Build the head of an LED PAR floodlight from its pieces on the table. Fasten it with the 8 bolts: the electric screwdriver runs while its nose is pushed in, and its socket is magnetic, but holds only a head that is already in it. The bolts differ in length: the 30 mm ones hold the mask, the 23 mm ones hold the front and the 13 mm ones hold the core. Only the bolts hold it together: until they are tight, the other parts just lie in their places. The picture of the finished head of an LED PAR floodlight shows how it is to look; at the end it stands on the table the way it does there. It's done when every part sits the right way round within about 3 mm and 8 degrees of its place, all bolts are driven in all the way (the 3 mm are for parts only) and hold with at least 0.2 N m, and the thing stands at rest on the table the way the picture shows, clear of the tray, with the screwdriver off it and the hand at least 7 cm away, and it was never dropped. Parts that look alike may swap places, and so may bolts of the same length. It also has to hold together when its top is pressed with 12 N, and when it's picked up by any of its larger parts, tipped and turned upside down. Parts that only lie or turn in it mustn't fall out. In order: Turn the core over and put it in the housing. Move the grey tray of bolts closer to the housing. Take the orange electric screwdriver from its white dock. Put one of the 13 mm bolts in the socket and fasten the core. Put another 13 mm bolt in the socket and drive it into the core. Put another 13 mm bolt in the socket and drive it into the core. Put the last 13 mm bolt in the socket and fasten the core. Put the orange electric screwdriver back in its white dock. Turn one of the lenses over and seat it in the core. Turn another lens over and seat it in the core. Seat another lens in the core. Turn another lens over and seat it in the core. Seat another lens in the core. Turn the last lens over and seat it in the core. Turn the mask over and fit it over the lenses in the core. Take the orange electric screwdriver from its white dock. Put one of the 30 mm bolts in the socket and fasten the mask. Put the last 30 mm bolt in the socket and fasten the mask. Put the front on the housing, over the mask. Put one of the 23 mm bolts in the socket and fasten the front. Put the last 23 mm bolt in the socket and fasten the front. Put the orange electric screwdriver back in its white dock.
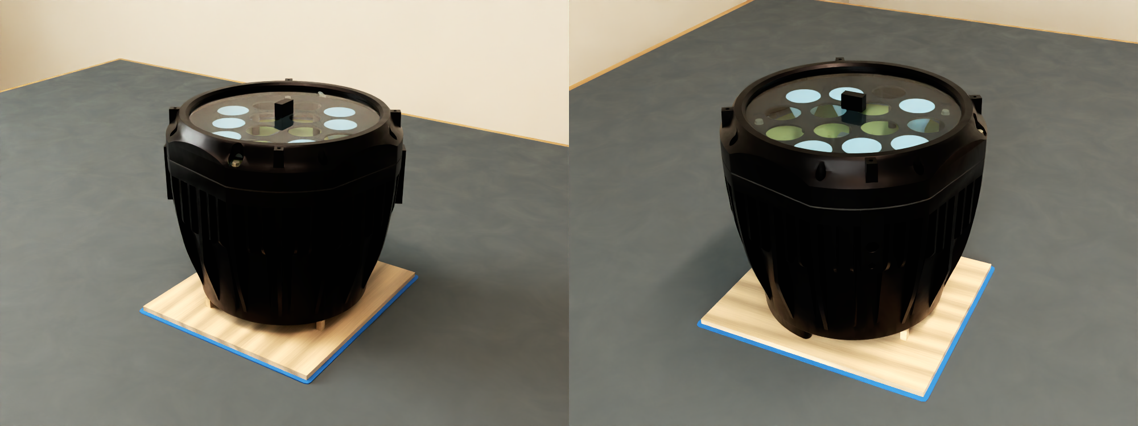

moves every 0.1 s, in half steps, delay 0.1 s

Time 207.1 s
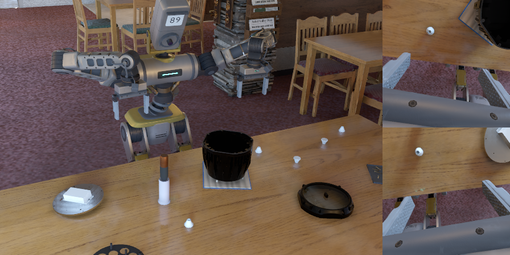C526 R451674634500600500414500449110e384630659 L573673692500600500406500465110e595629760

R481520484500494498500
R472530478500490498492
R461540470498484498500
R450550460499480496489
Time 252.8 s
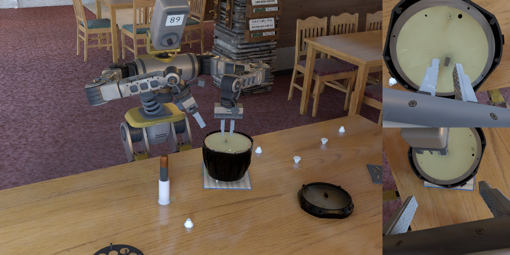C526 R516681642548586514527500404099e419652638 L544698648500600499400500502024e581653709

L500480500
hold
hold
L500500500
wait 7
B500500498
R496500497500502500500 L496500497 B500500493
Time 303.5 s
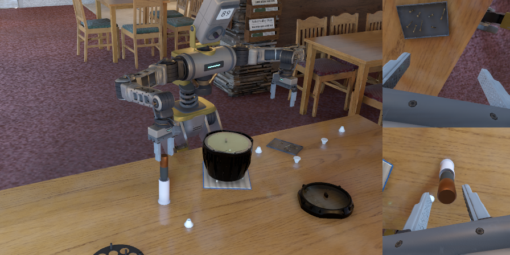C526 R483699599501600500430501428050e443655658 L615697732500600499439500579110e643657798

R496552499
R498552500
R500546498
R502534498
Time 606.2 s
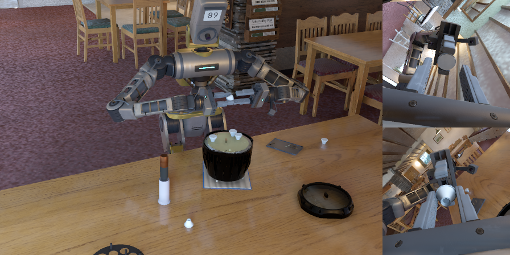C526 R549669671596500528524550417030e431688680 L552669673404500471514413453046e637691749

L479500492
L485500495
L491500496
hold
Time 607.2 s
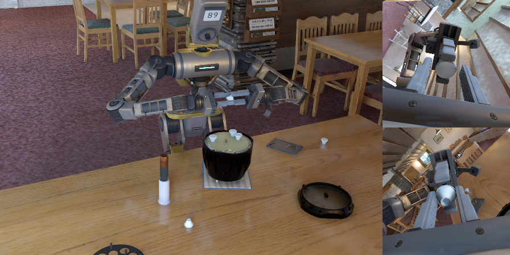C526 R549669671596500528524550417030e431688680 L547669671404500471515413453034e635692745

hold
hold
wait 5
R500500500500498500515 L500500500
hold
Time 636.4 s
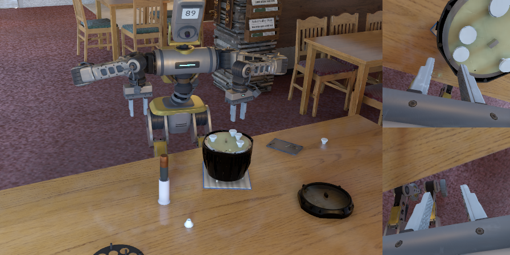C526 R453688669500600500405500468045e391657699 L561691671500600500418500443039e608649727

L592506544500478500505
L593510546500478500500
L595512548502478500500
L597514547502478500500
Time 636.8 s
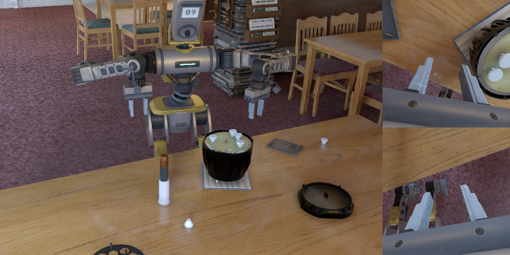C526 R453689669500600500405500468045e391656699 L581692681500600500428500430044e619651743

L597520545500478498503
L596526542500478498500
L594528542502478500500
L595528544500478500500
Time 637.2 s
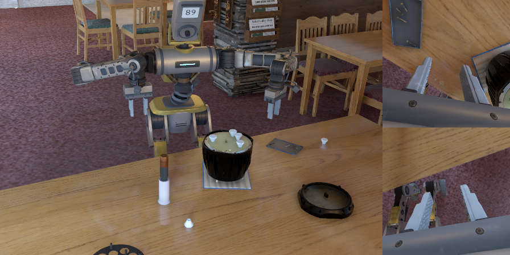C526 R453688669500600500405500468045e391656699 L600696689500600500439500421047e625654756

L595528546500478498500
L593532548500478498500
L591534546500478500503
L591536546500480500500
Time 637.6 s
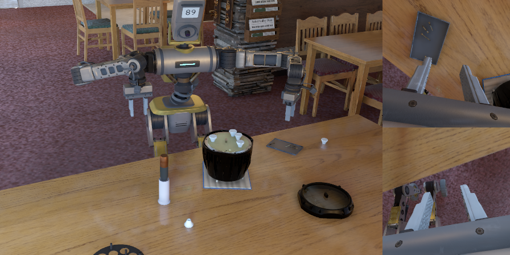C526 R453688669500600500405500468045e391656699 L620703699500600500453500412047e628657770

L590540543500480500500
L586542543500480500500
L584546542500480498500
L584548538500480498500
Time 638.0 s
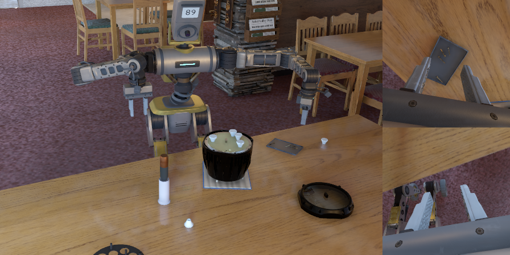C526 R453688669500600500405500468045e391656699 L639711708499600500467500405050e628659780

L584552538500480500500
L582556538500480500500
L573558536500482498500
L561560532500486498500
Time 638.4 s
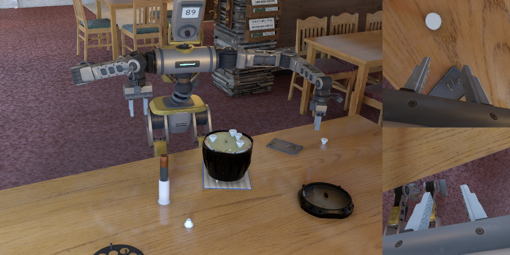C526 R453688669500600500405500468045e391656699 L658723717499600500482500402050e628660782

L549554523498488498500
L536542515498492500500
L522530510500496500500
L509520504
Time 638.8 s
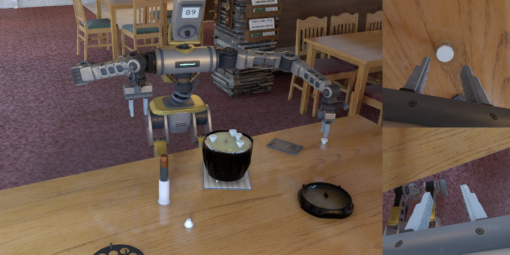C526 R453688669500600500405500468045e391656699 L669735723499600500491500400050e628663779

L504512499500498498500
hold
L500500500
hold
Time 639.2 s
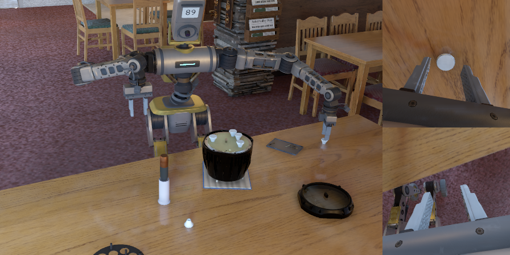C526 R453688669500600500405500468045e391656699 L670737723500600500492500400050e628663778

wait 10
L500502500
L500508500
L500516500500500500494
L500524500
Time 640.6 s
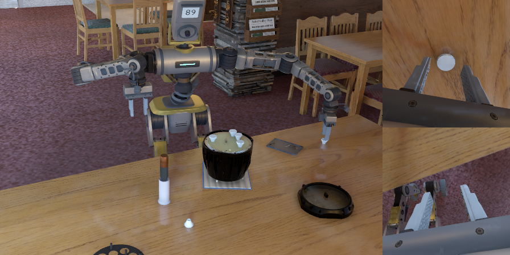C526 R453688669500600500405500468045e391656699 L670738723500600500492500400050e628663778

L500526500
L498518500
L498510500
hold
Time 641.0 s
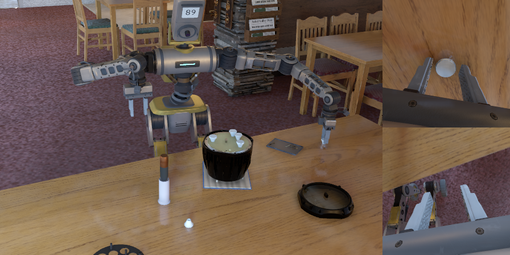C526 R453688669500600500405500468045e391656699 L670743723500600500492500400044e628665777

hold
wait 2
L502500500500500500491
hold
L500500500
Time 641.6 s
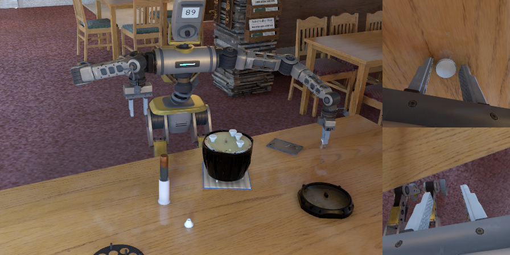C526 R453688669500600500405500468045e391656699 L670743723500600500492500400035e628665776

hold
L500500500500500500497
hold
L500500500500500500490
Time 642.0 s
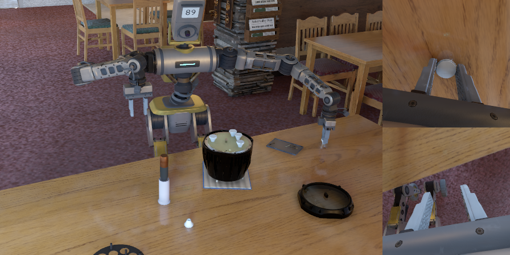C526 R453688669500600500405500468045e391656699 L670743723500600500492500400032e628665776

L500500500500500500490
L500500500500500500490
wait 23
L500498500
L500492500
L498482500
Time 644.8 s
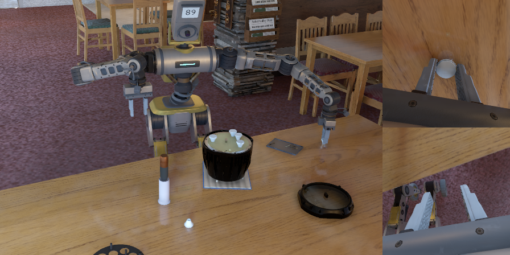C526 R453688669500600500405500468045e391656699 L670743723500600500492500400031e628665776

L496470499
L493458497500502500500
L485444491500504500500
L474436485500506500500
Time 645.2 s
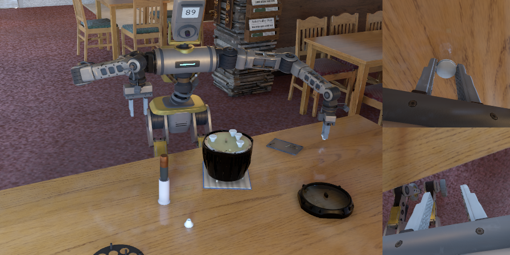C526 R453688669500600500405500468045e391656699 L669735722500600500491500400031e628663779

L460432474500508502500
L447432468502512502500
L434436459502514500500
L425440453500514500500
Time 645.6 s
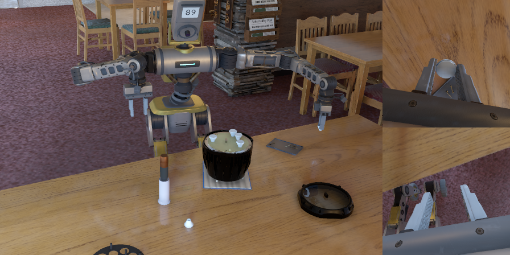C526 R453688669500600500405500468045e391656699 L657719715500600500483500401031e628660781

L422446449500516500500
L420452448500516500500
L418456450500516502500
L415458452500516502500e499490461
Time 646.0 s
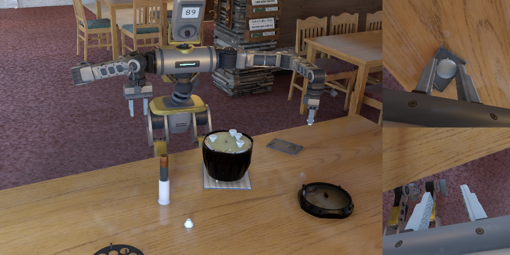C526 R453688669500600500405500468045e391656699 L640708704501600500471500404031e628659775

L414460451500518500500
L414460449500518500500
L414462447500518502500
L412464449500518502500e489488437
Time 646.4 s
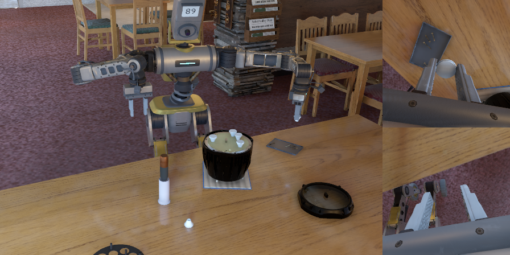C526 R453689669500600500405500468045e391656699 L624700695501600500460500408031e627658768

Re502506498 L412468449500518500500
L414470449500516500500e480486431
Re502506498 L412474447500516500500
L410474447500518502500e469480427
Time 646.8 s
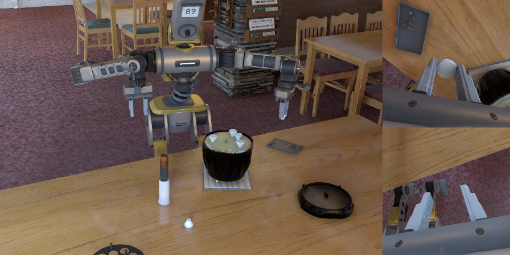C526 R453688669500600500405500468045e391656699 L605693684501600500449500414031e624656753

L410478447502518502500
L413476445500518500500
L412484447498518500500
L413486445498518500500
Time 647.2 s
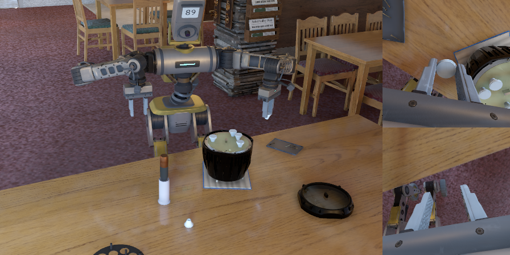C526 R453688669500600500405500468045e391657699 L583688671500600500436501423031e613652733

L413490445500518500500
L410494447500520500500e436484437
L410496450498520502500
L410500450498518502500
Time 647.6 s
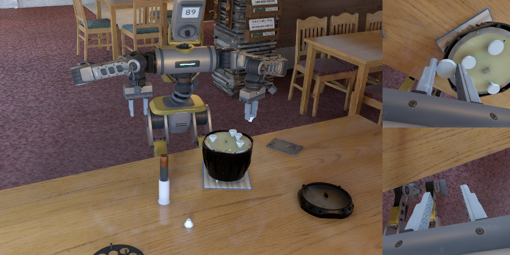C526 R453688669500600500405500468045e391656699 L564686659500600500426500433031e599649719

L412510449500518500500
L414518449500518500500
L420526450498516500500
L429532454498514500500
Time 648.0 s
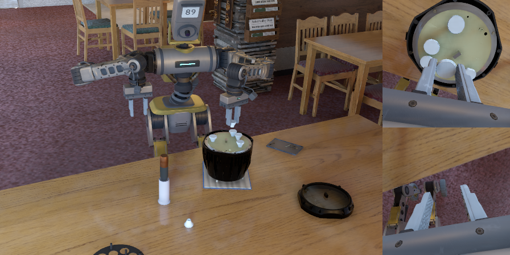C526 R453688669500600500405500468045e391656699 L545689649500600501418501443031e581650708

L444538463498512500500
L458538474500508502500
L477536483500504502500
L489530492
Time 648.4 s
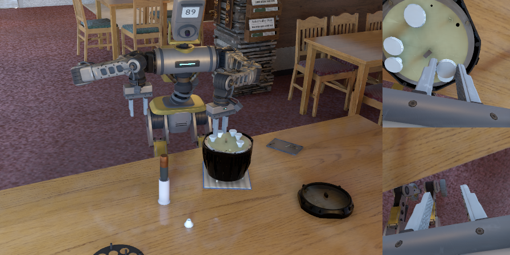C526 R453688669500600500405500468045e391656699 L536696643500600501414500448031e571652705

L496520497498502500500
L500512500
hold
L500502500
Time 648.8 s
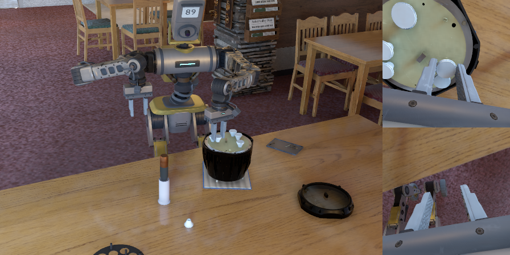C526 R453688669500600500405500468045e391656699 L535700642500600500414500449031e570655704

hold
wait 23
L500504500
L500516498
L503524496
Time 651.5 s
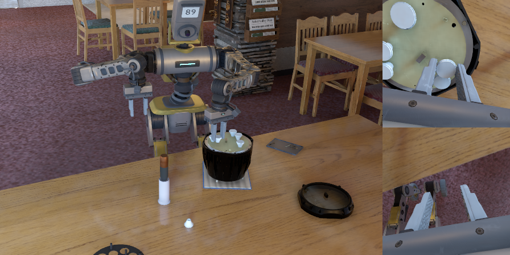C526 R453688669500600500405500468045e391656699 L535701642500600500414500449031e570655704

L503518496
hold
hold
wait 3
L500502500500500500515
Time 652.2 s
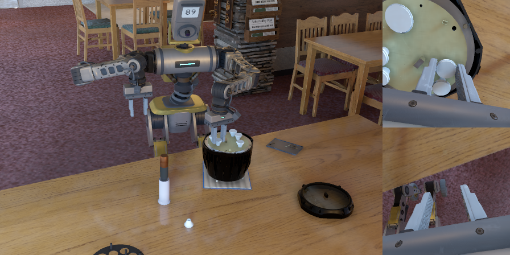C526 R453688669500600500405500468045e391656699 L535704642500600500414500449031e570657704

L500502500500500500508
hold
hold
hold
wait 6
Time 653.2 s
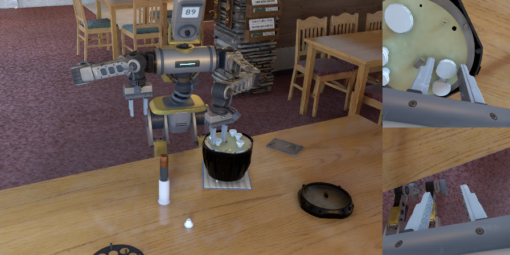C526 R453688669500600500405500468045e391656699 L535704642500600500414500449039e570657704

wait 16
L500498500
L500494500
L500484502
L502474502
L508466510
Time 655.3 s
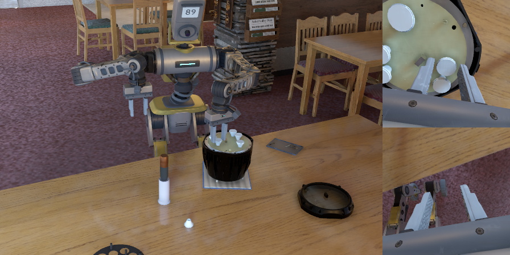C526 R453688669500600500405500468045e391656699 L535701642500600500414500449039e570655704

L519462520
L530466534
L540476546
L545484555
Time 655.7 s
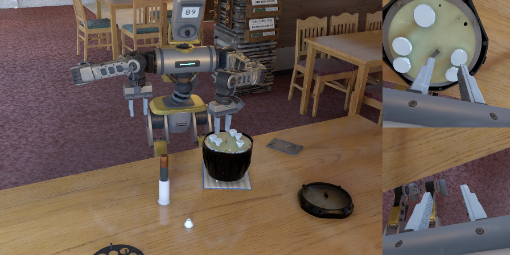C526 R453688669500600500405500468045e391656699 L541694649500600499414500449039e581654708

L543492555
L536498547
L524500533
L515500519
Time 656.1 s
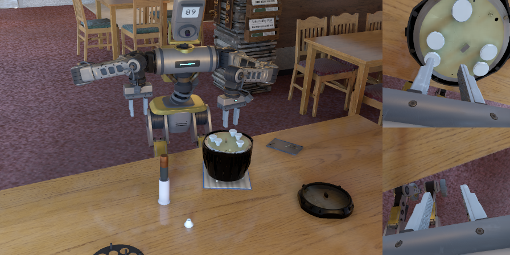C526 R453688669500600500405500468045e391656699 L549693659500600499414500449039e593655714

L506500509
hold
hold
hold
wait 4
